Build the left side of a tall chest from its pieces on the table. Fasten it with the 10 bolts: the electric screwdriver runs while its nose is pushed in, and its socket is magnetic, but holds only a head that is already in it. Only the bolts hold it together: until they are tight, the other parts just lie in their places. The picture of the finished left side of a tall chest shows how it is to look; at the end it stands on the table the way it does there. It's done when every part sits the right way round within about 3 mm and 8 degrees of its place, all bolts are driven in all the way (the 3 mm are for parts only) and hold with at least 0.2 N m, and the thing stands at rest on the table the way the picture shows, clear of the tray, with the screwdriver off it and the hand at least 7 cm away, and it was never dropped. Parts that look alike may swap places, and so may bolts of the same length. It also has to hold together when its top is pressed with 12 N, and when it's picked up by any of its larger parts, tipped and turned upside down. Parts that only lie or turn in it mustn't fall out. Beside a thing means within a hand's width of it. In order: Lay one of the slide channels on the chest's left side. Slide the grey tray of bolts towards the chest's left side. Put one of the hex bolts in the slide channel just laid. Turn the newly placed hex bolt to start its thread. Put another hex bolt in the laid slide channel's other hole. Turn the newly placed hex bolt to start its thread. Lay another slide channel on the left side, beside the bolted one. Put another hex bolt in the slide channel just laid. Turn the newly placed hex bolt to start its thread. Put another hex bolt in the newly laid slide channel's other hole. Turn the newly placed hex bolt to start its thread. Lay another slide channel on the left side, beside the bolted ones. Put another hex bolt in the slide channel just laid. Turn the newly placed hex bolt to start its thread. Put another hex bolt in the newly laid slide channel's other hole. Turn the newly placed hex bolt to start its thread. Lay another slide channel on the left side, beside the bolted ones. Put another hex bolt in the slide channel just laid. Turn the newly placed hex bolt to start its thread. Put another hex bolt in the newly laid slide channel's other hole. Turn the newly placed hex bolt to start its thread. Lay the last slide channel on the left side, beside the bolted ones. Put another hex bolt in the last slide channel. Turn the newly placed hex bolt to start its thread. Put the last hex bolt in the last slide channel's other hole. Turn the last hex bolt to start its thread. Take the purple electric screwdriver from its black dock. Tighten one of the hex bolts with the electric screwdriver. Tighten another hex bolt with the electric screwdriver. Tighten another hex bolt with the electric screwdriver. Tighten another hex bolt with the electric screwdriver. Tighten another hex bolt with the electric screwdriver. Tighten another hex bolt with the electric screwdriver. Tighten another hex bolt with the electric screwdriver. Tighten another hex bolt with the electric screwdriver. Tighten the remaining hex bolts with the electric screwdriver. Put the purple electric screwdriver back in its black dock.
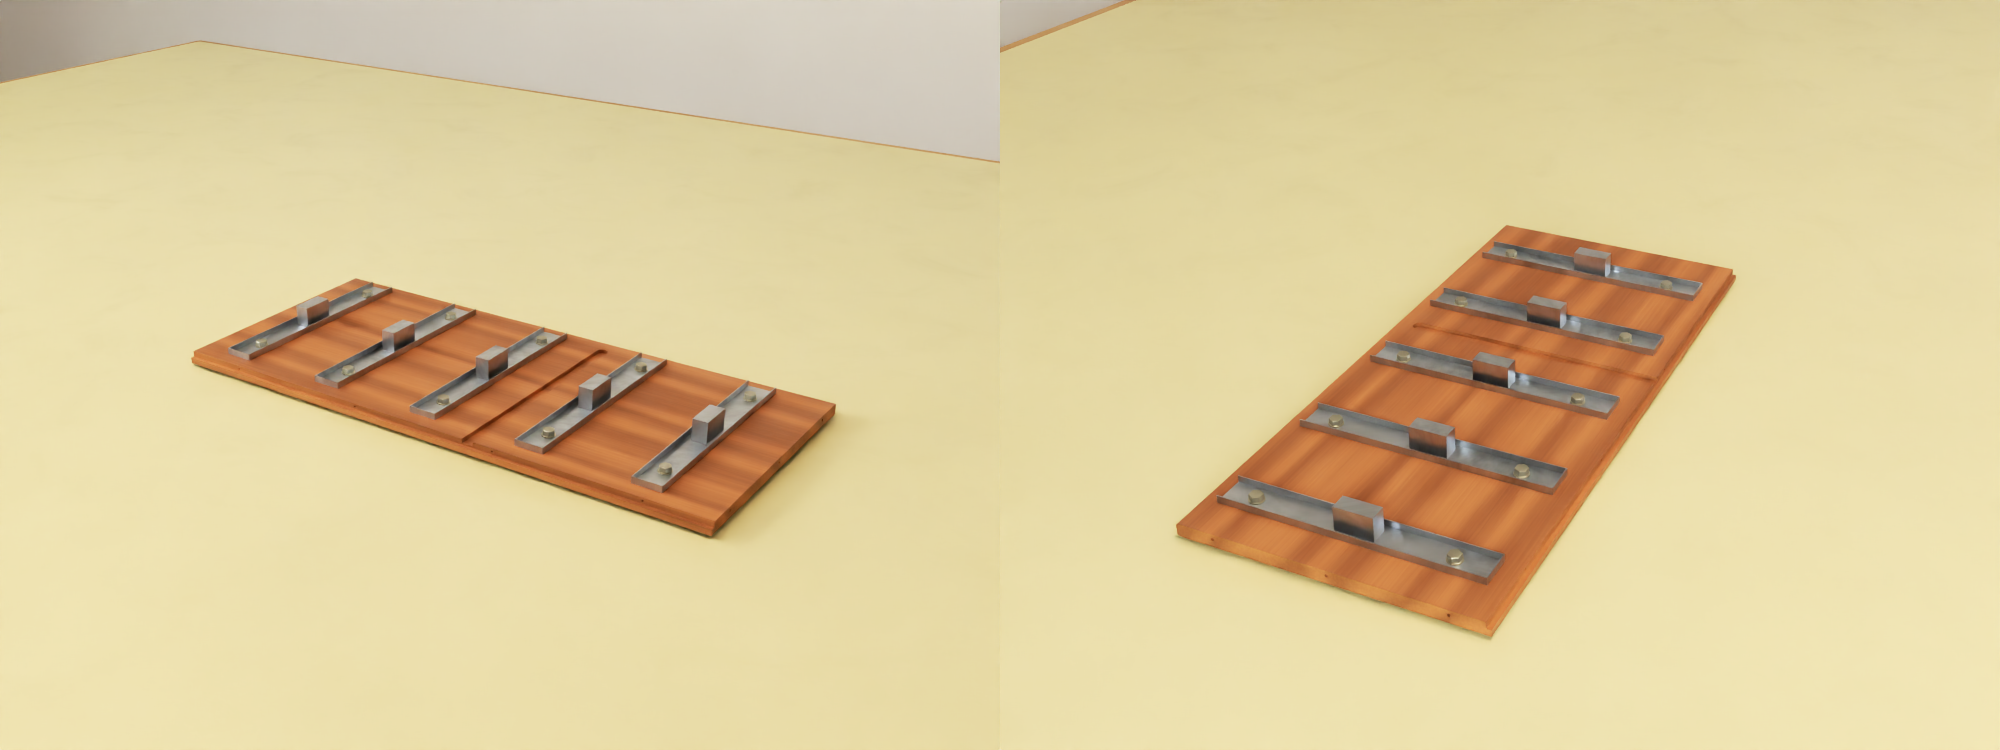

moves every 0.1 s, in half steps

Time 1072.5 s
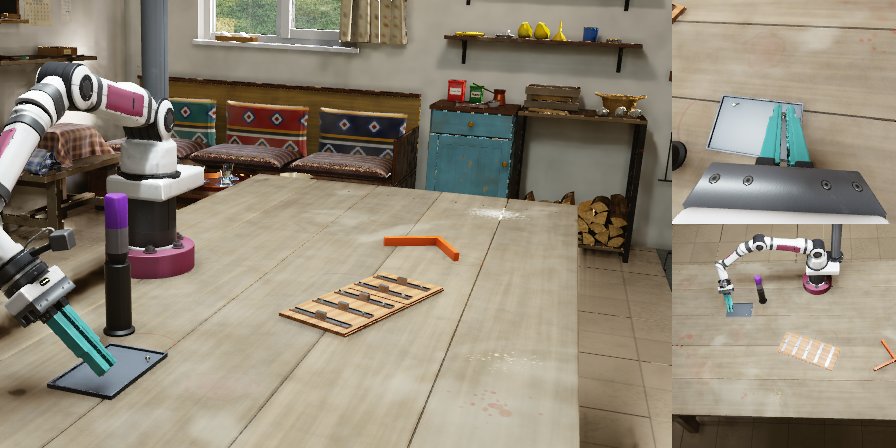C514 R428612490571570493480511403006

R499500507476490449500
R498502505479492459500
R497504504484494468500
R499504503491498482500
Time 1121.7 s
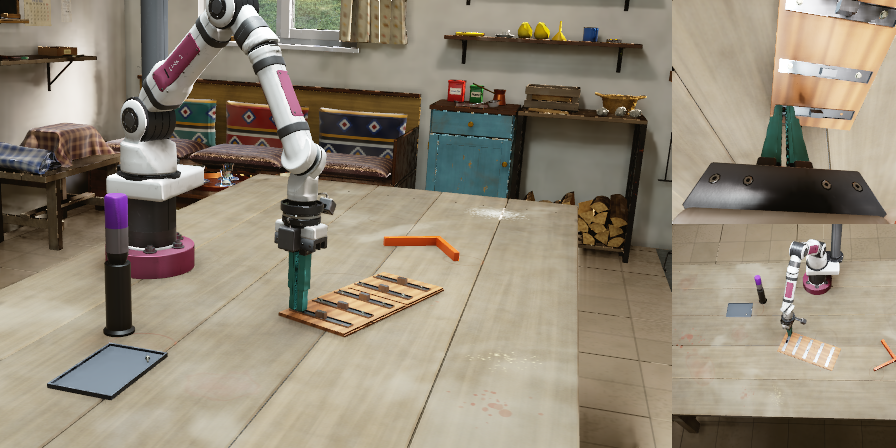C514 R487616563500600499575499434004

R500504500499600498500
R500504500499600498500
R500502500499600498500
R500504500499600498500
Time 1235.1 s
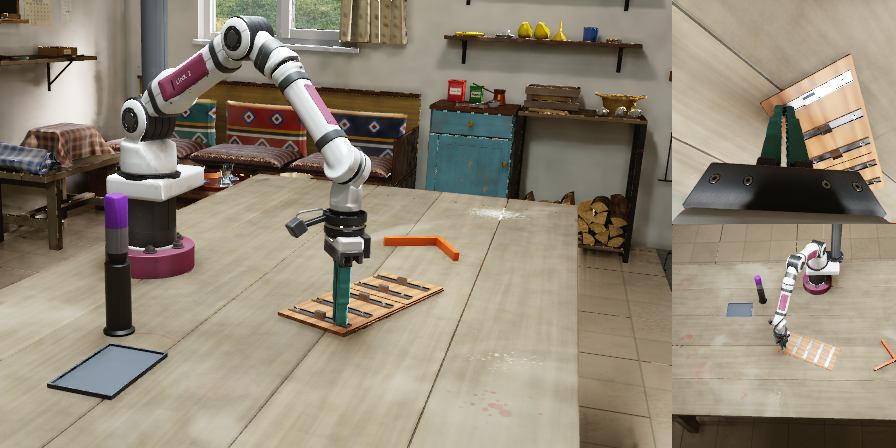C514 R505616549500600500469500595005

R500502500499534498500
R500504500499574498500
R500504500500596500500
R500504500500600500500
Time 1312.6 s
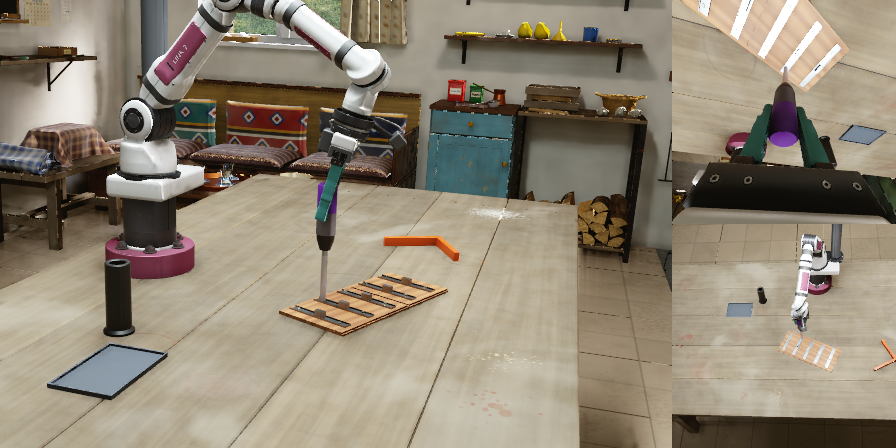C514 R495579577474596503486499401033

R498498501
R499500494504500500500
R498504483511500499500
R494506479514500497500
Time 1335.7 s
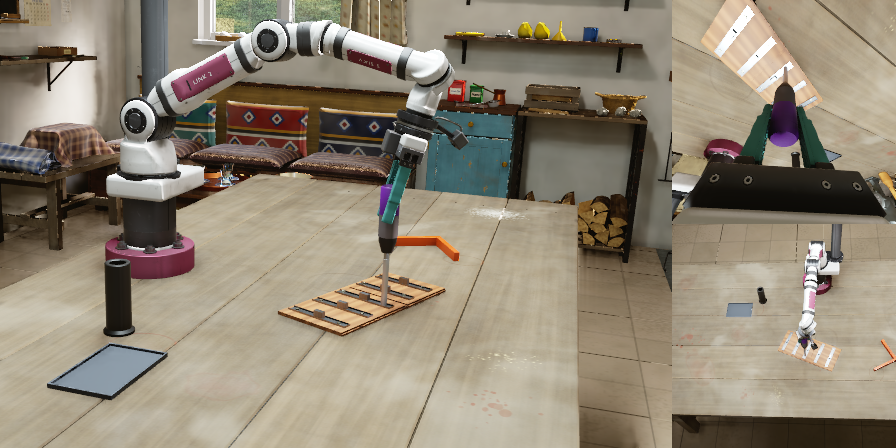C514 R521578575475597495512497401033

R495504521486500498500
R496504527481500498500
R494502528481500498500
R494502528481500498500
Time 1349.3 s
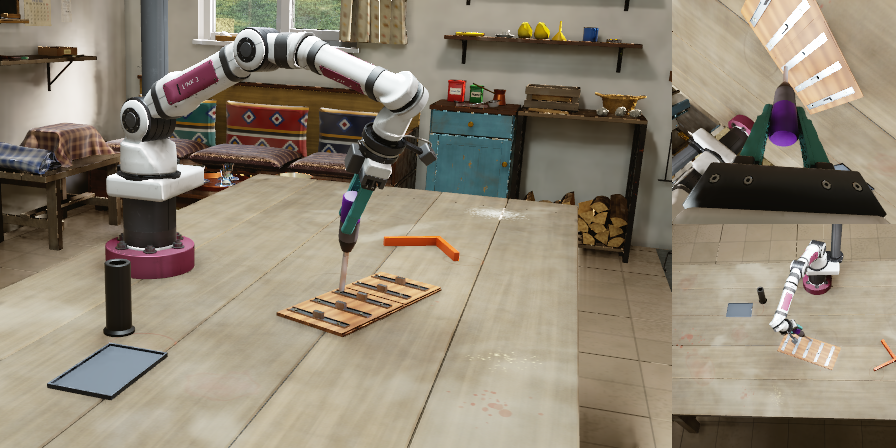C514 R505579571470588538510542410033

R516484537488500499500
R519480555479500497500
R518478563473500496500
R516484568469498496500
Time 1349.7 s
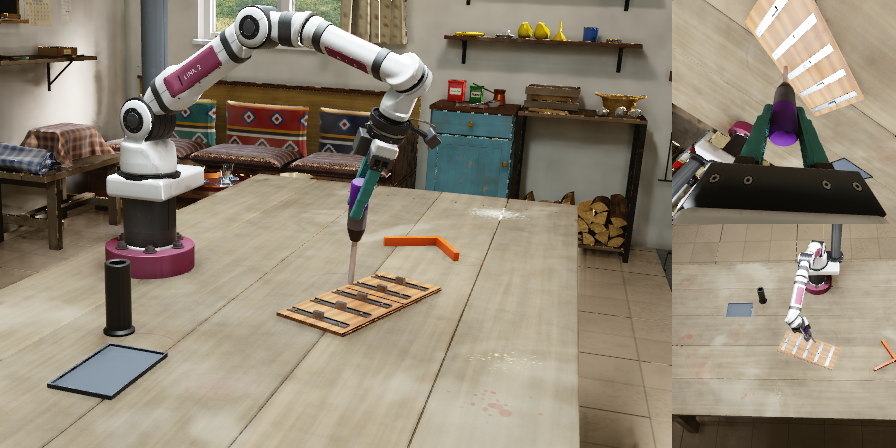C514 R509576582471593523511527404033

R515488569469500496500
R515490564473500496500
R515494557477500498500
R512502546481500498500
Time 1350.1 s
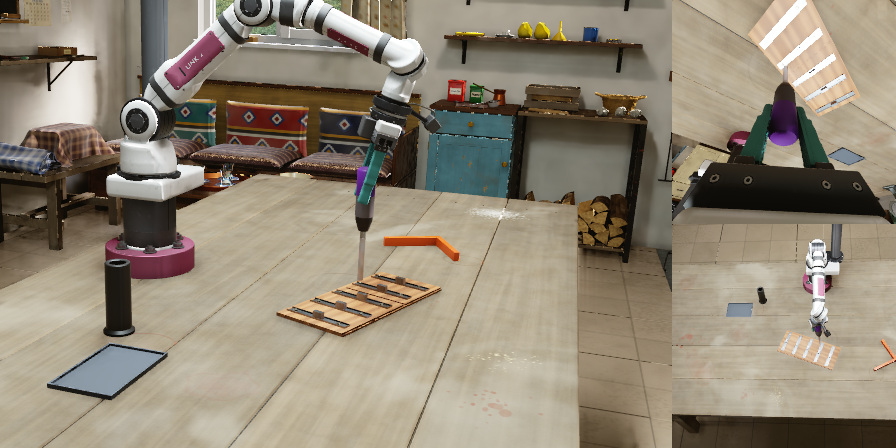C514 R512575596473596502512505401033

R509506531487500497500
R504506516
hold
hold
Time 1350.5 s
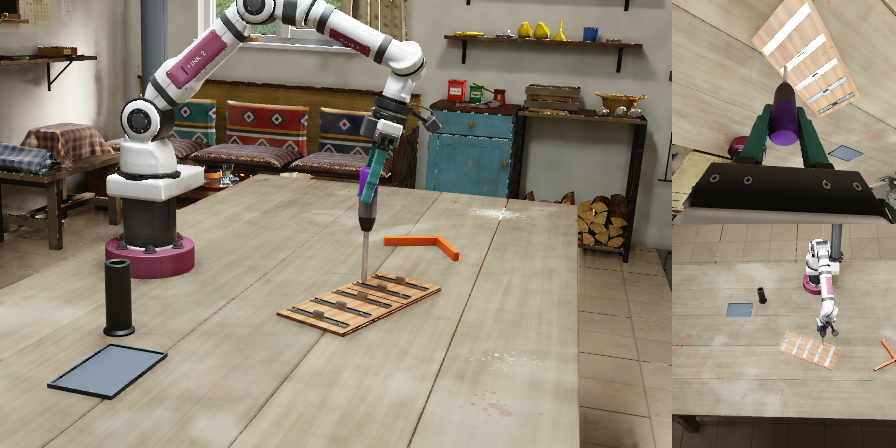C514 R513576600475597496512499401033

R500498500
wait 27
R499496498
R495494498
R492494497
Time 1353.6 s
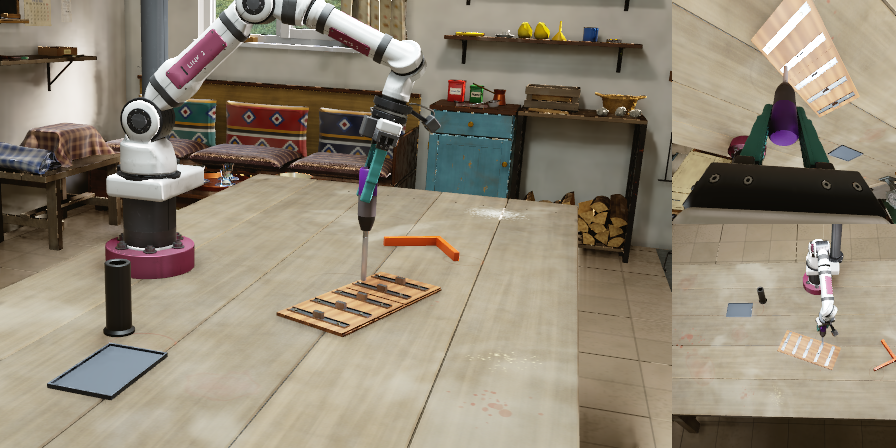C514 R513575600475597496512500401033

R494496496
R496496497
hold
hold
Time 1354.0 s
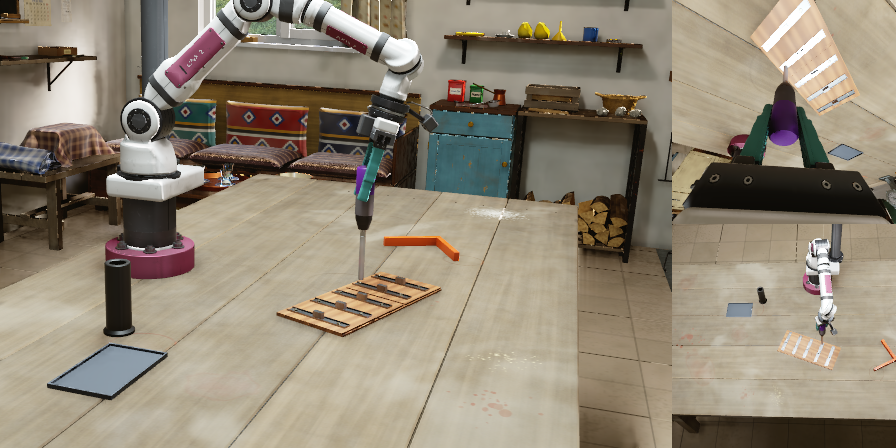C514 R512575600475597496512500401033

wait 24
R500502500
R500506500
R500508500
R500510500
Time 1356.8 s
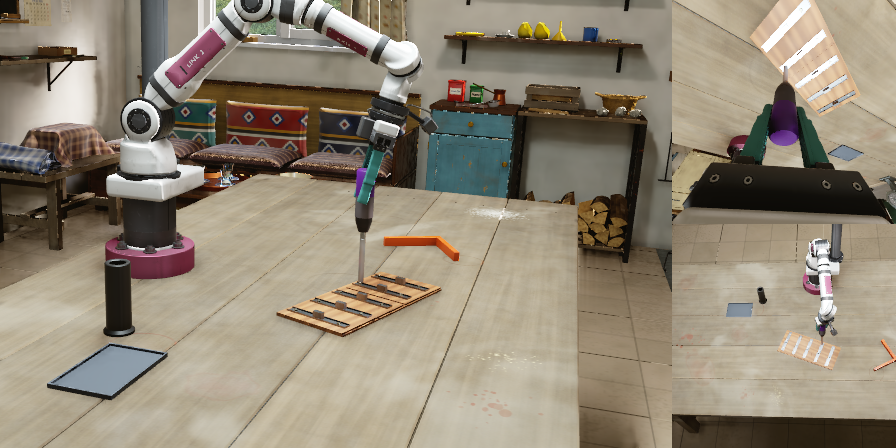C514 R512576600474597496512500401033

R500510500
R500512500
hold
hold
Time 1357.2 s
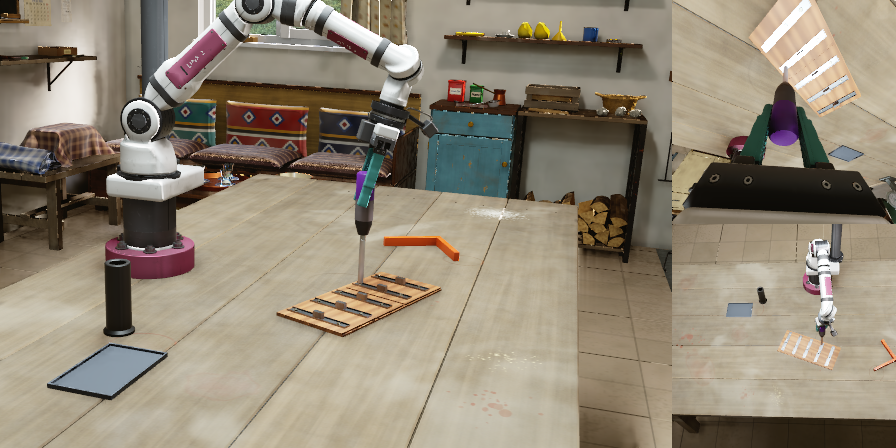C514 R512577600474596496512499401033

R500508500
hold
hold
R500508500
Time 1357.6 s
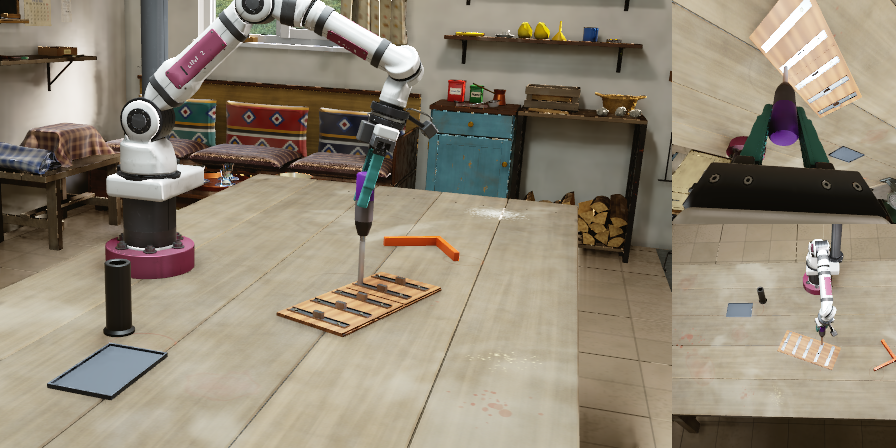C514 R512578600474597497512500401033

hold
R500508500
R500508500
R500508500
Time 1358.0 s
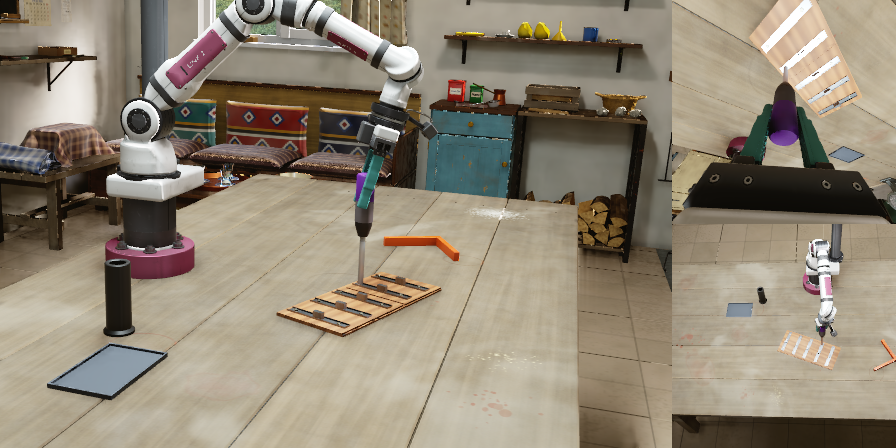C514 R512578600474597497512500401033

R500508500
R500510500
hold
hold
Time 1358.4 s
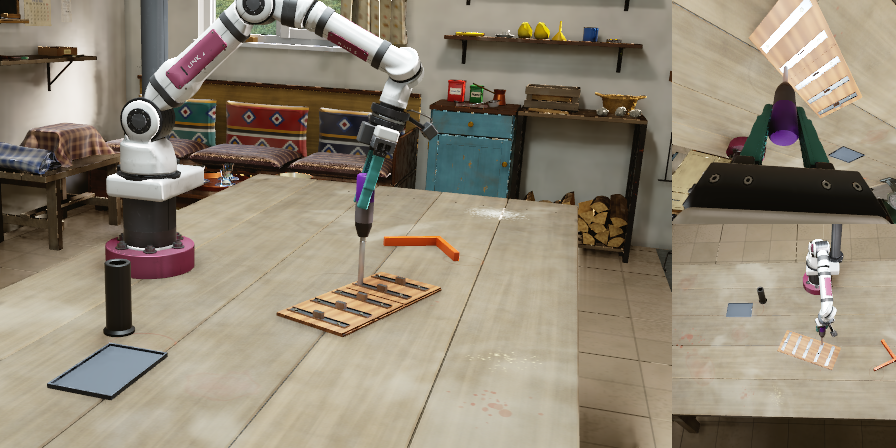C514 R512578600474597497512500401033

hold
hold
hold
hold
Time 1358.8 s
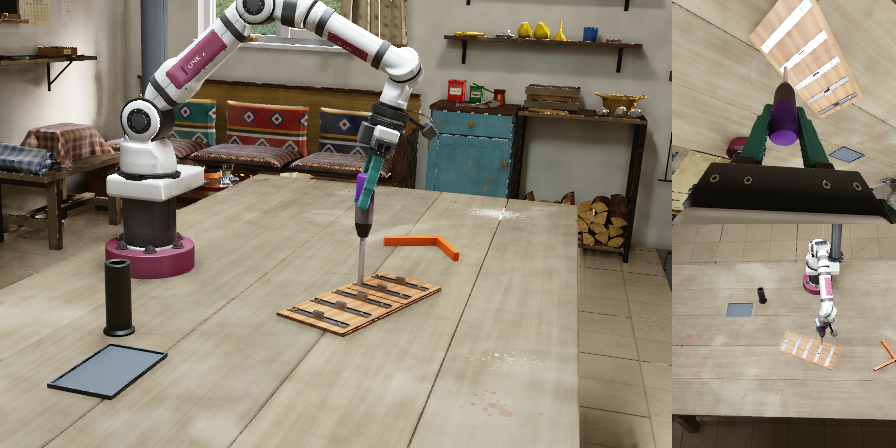C514 R512579600474597497512500401033

hold
hold
R499510498
hold
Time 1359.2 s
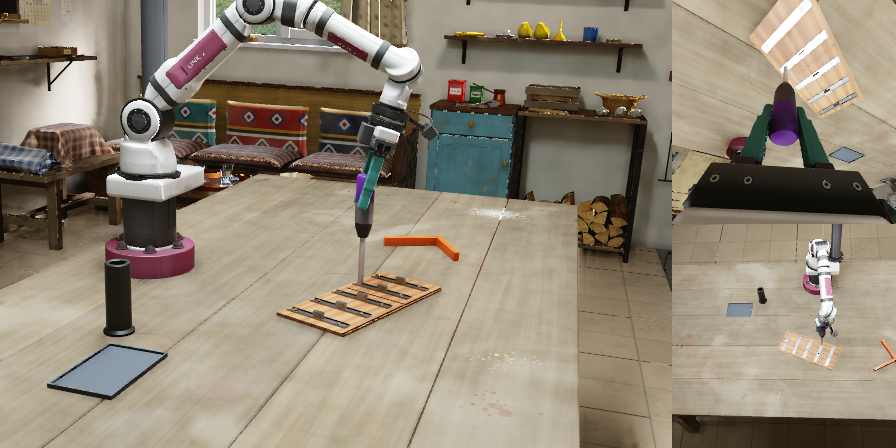C514 R512579600474597497512500401033

hold
hold
hold
hold
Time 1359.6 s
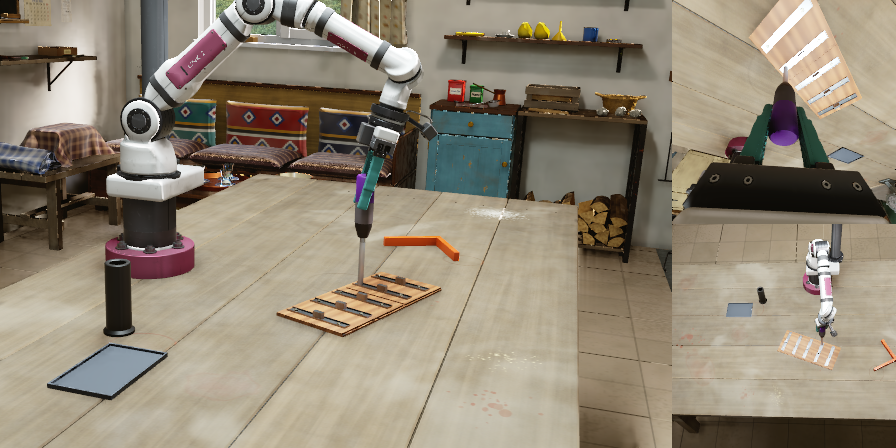C514 R512579600474597497513500401033

hold
R500510500
hold
hold
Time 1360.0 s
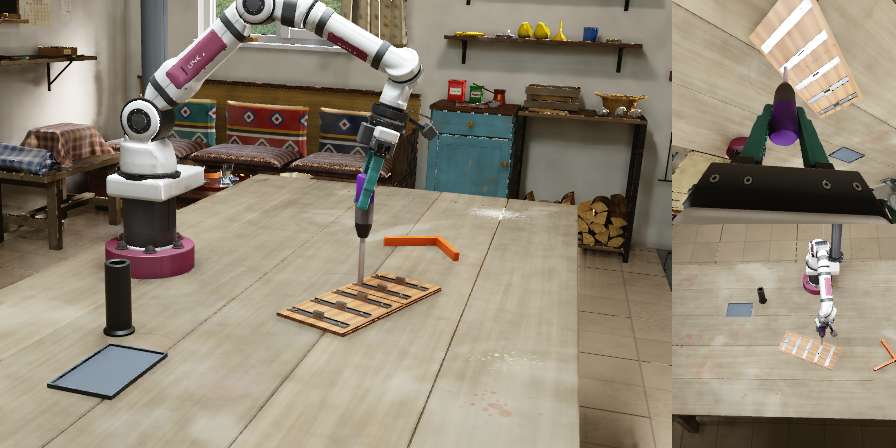C514 R512579600474597497512500401033

hold
hold
hold
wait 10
R499506498
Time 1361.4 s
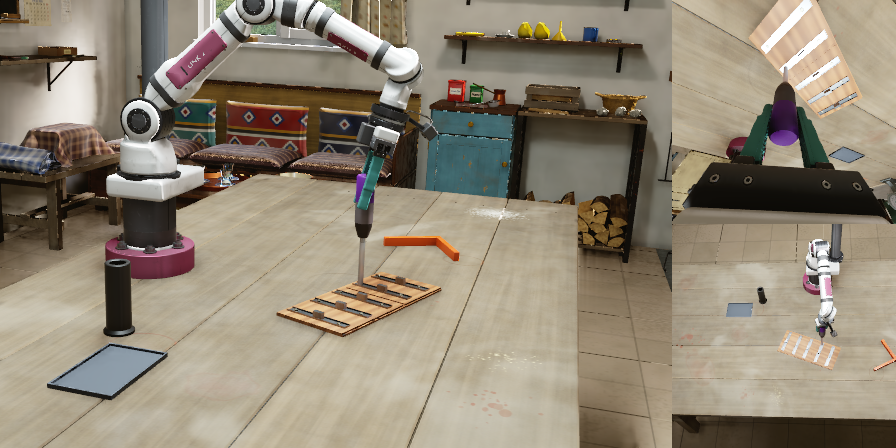C514 R512579600474597497512500401033

R499500498
R501498497500500500500
R500502491504500500500
R502504481512500501500
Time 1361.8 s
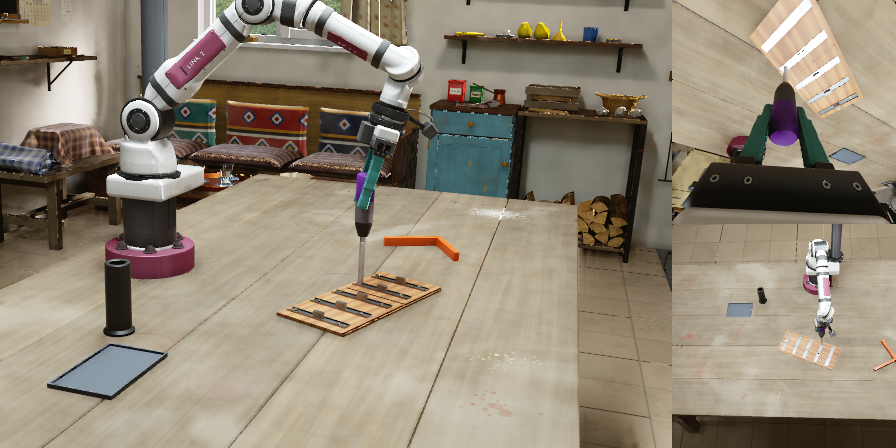C514 R512578598474597500512504401033

R502504477514500502500
R504504473517500503500
R503504470519500502500
R503506470519500502500
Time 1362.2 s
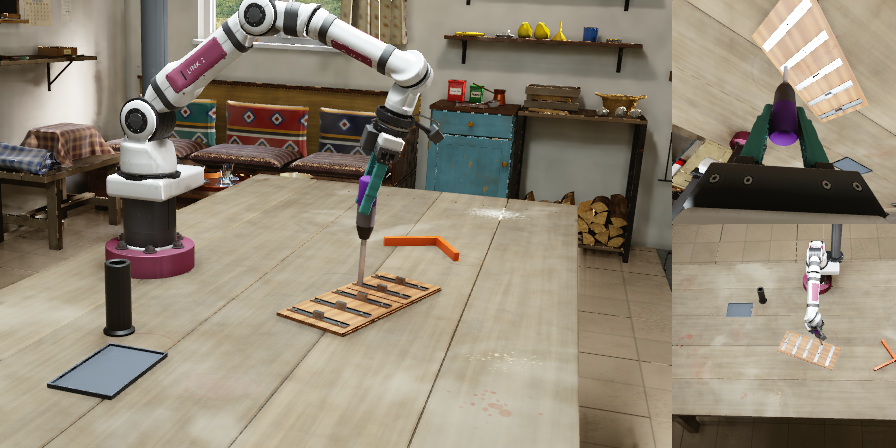C514 R513578592473595516512519403033

R502504468519500502500
R503504467519500502500
R503504467519500502500
R505504470517500503500
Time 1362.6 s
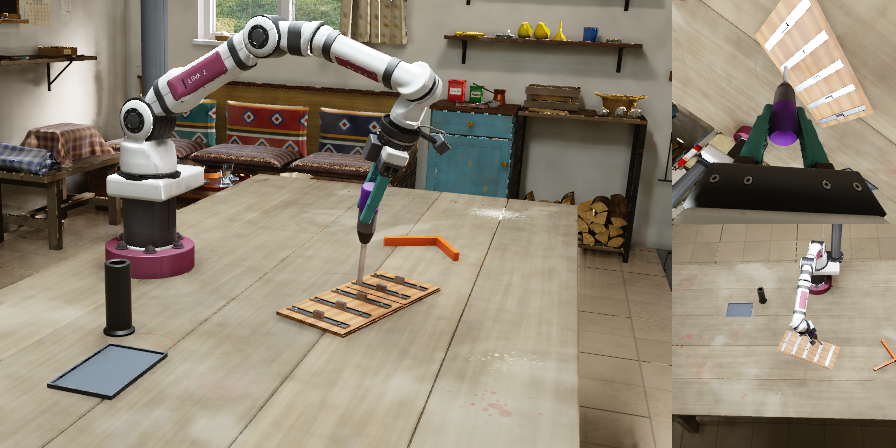C514 R513579585470590531511536407033

R505504475514500502500
R504502482509500500500
R503500492
hold
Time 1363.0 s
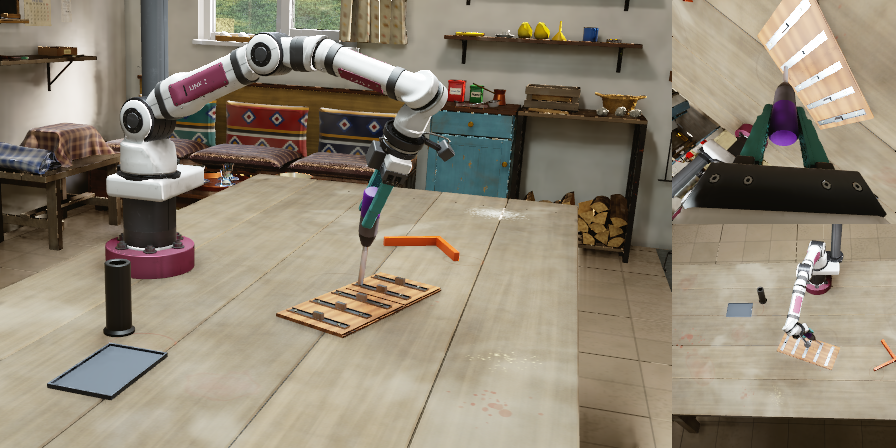C514 R514580583470588536511541410033

R500498500500500500500
hold
hold
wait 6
R498496501
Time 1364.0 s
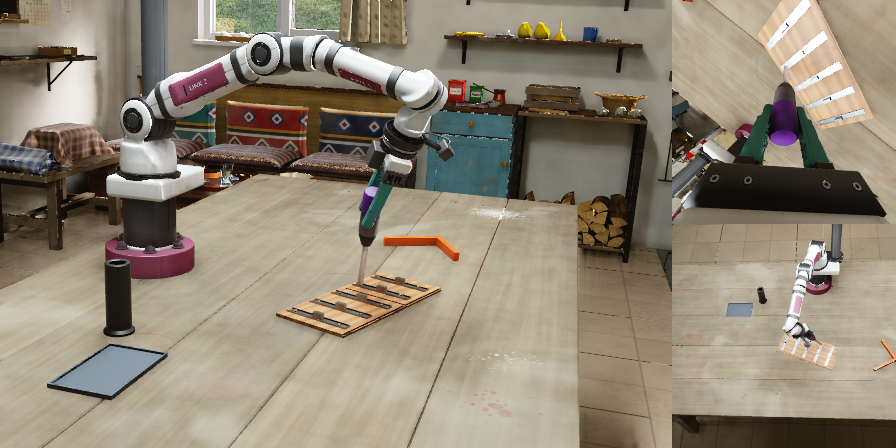C514 R514580583470588536511541410033

R502490499499498498500
R520476495493490495500
R531468495483478488500
R542474503472464485500
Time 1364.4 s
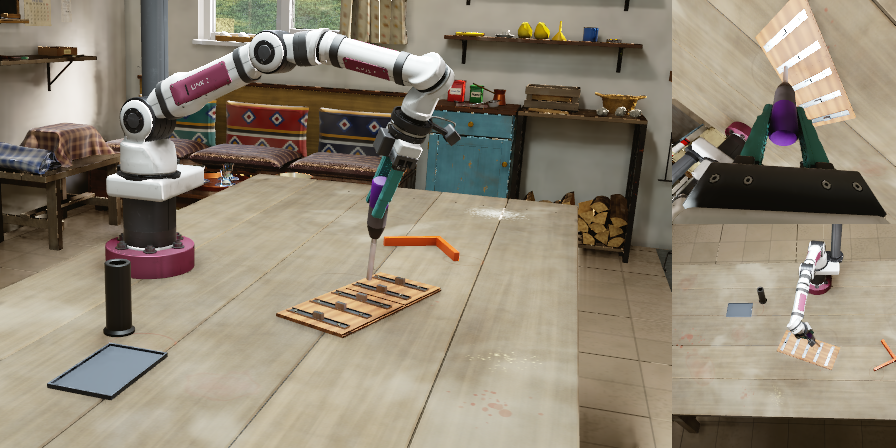C514 R518575582471593524525531408033

R546480511464456482500
R545488513463456485500
R541494511468460489500
R532504506477470494500
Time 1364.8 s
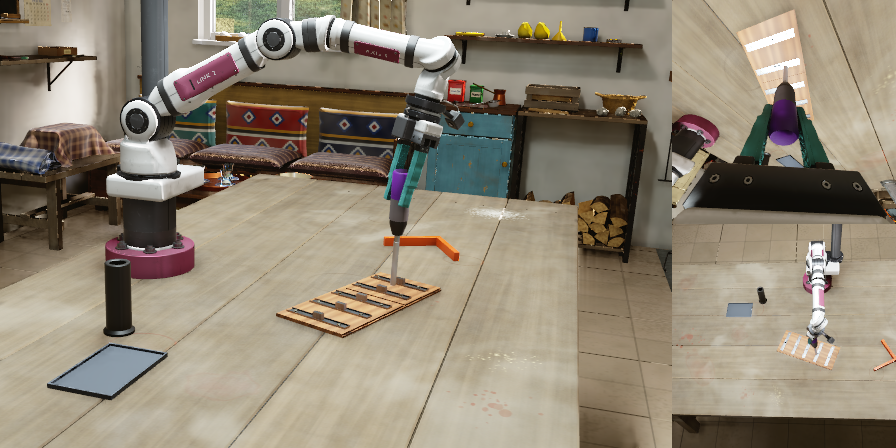C514 R528573584478597491554505416033

R523512502484480495500
R512508501492490497500
hold
hold
hold
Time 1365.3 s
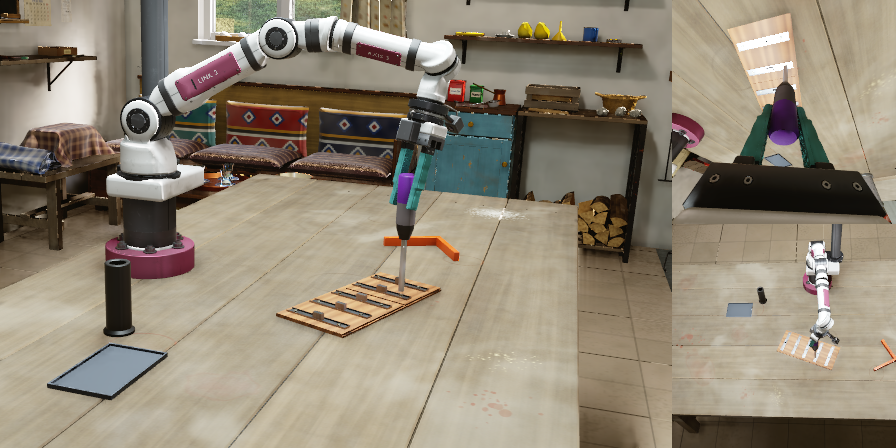C514 R530575584480597485560500420033

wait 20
R500500500
R502504499
R504508500
R503510501
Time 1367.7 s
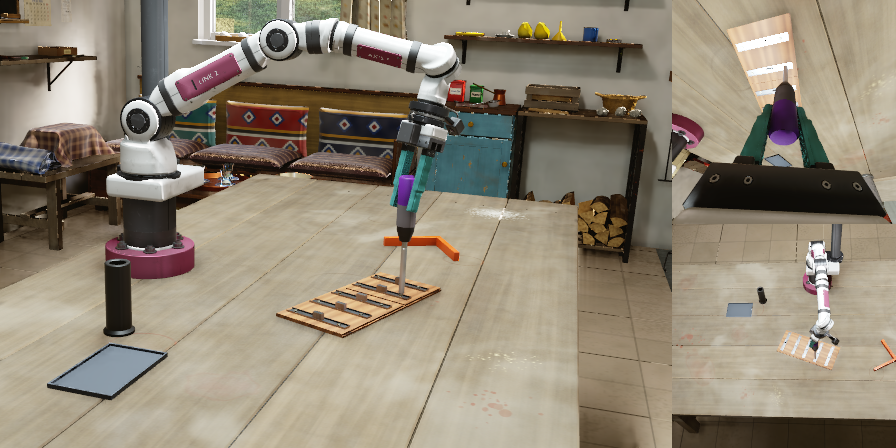C514 R530576584480597485559500420033

R500512500
R500514500
hold
hold
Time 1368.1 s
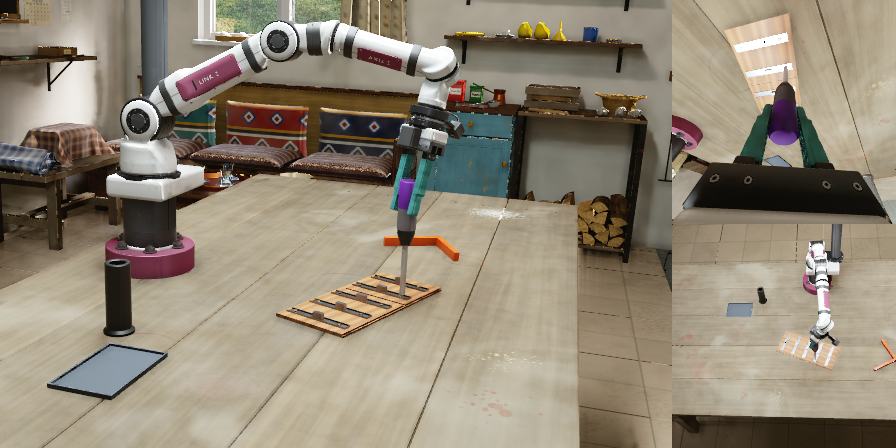C514 R530577584480597484559499420033

hold
R499508503
R499510503
hold
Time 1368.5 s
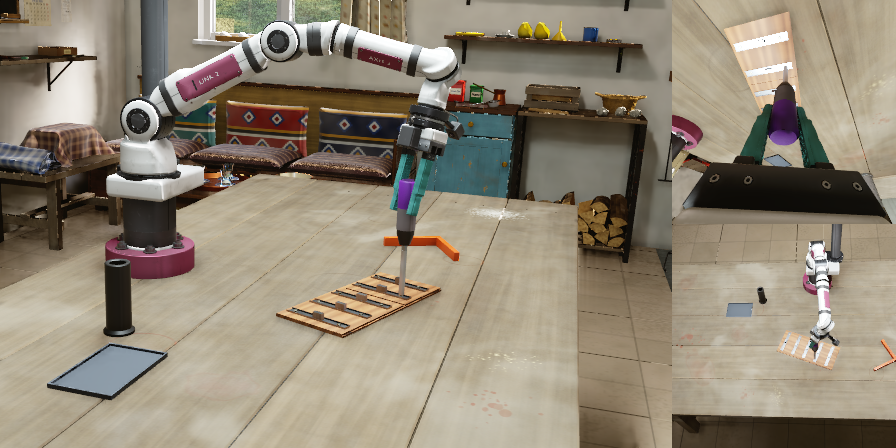C514 R530577584479596483559499420033

hold
hold
R502506499
R502508499
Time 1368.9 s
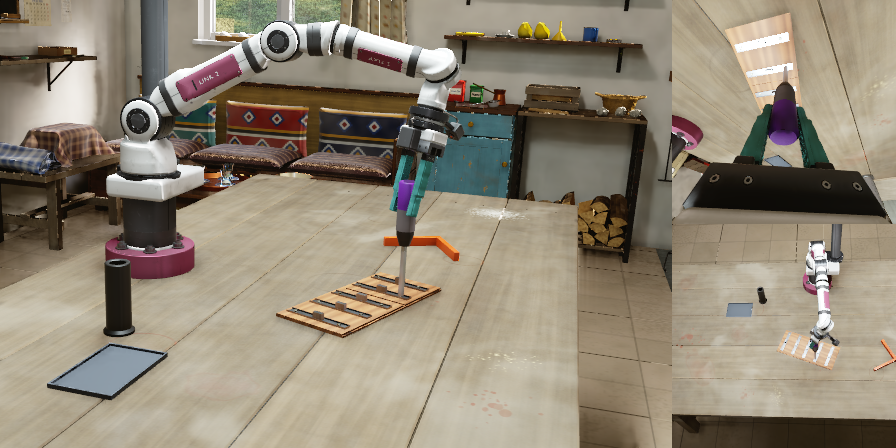C514 R530578584479597484559500420033

hold
R500508500
hold
R502508499
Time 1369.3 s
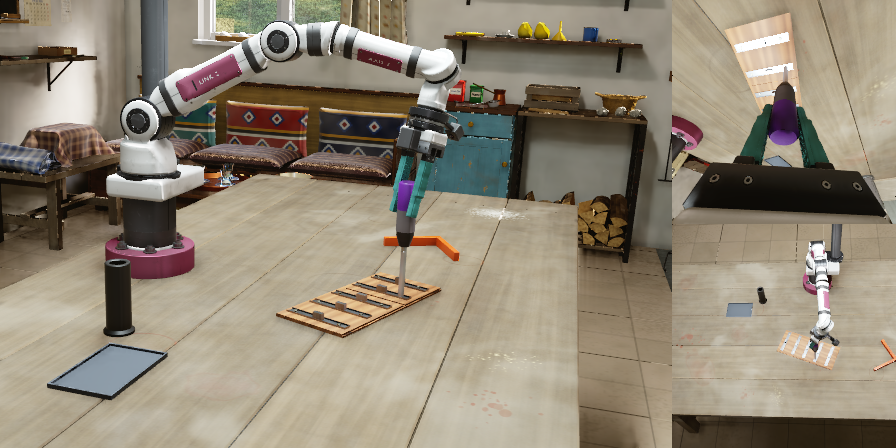C514 R530578584479597484559500420033

R502510499
hold
hold
hold
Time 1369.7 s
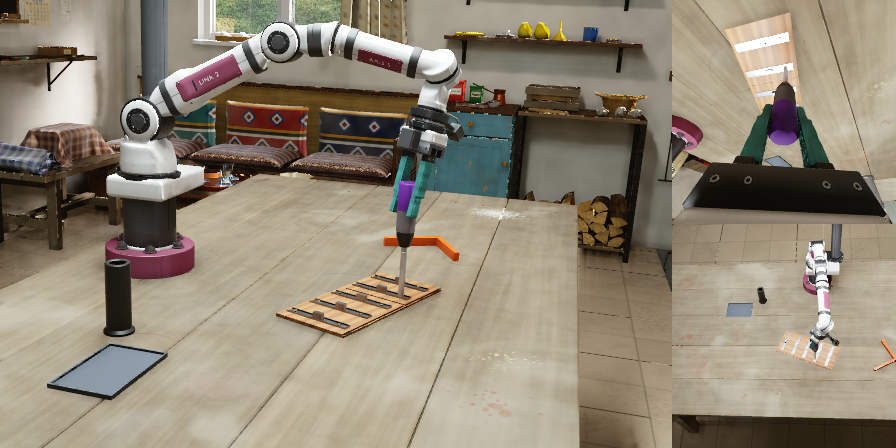C514 R530578584479597484559500420033

hold
hold
hold
hold
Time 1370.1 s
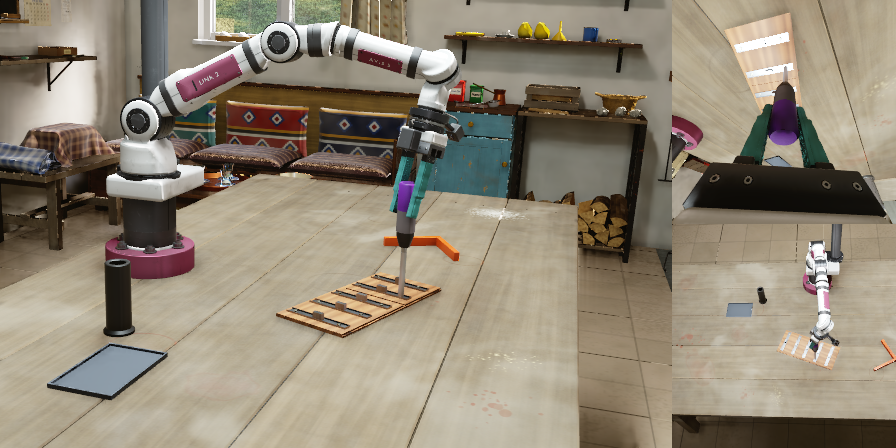C514 R530578584479597484559500420033

hold
hold
R500510500
hold
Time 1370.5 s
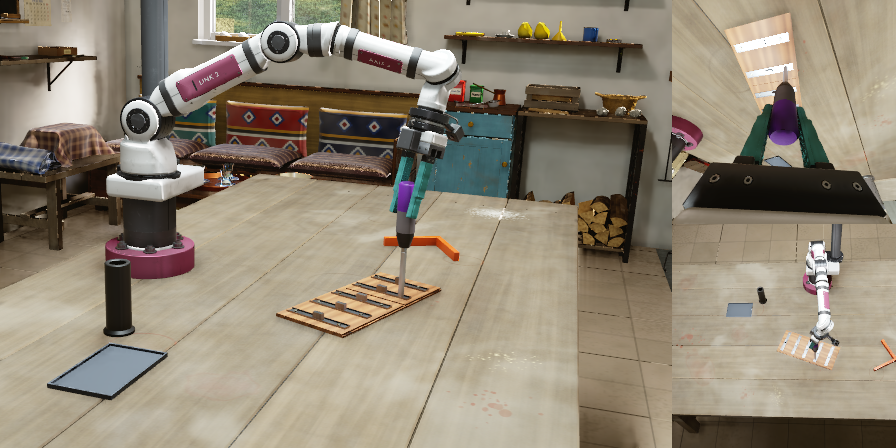C514 R530579584479597484559500420033

hold
hold
hold
hold
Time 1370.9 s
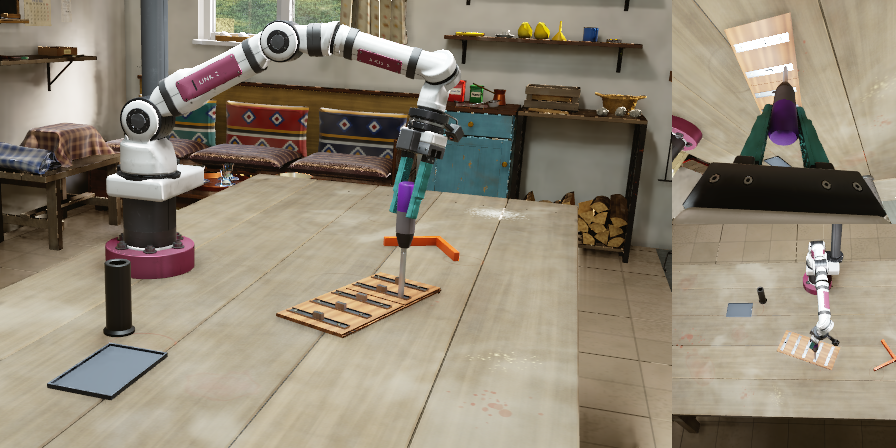C514 R530579584480597484560500420033

hold
hold
hold
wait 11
R502506499
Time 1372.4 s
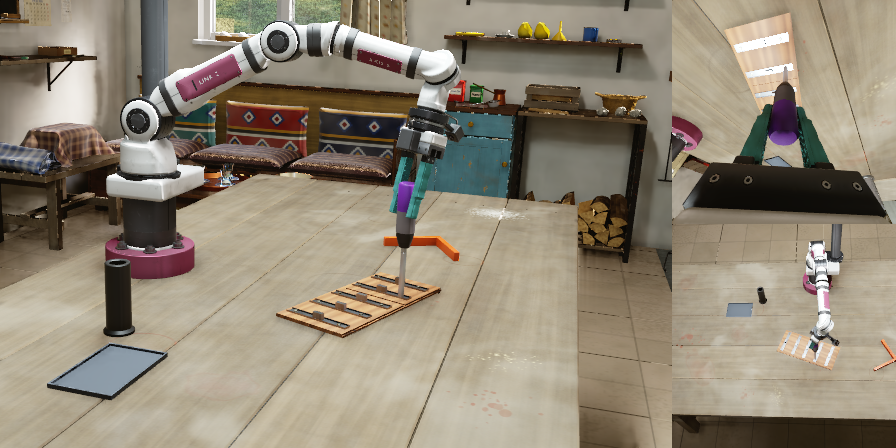C514 R530579584479597484559500420033

R502500499
R501498502499500498500
R493500508495500494500
R491502513491500491500
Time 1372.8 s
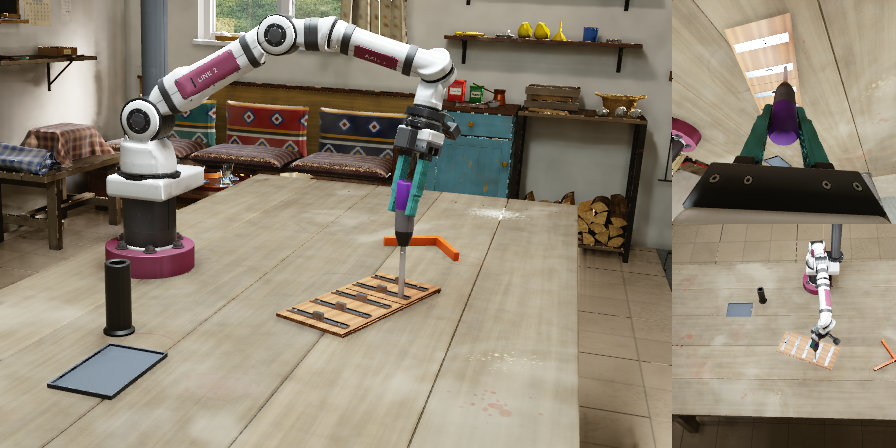C514 R529578585482597481560496420033

R487502518488500490500
R482502522485500488500
R479502524484500486500
R480502523485502488500
